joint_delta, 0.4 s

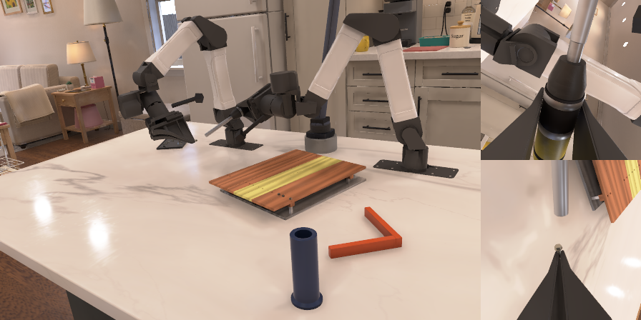R joints -19 6 119 60 42 5, 313 -250 97, 19 72 -67, 36 59 73, 2. L joints 67 13 136 -56 43 -70, 161 -176 155, -40 -92 -4, 33 -18 93, 32. Camera 1110 585 411, -73 -60 -32, -61 79 -10

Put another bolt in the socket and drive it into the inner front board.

R506477518495491507498 L500500500500500500495
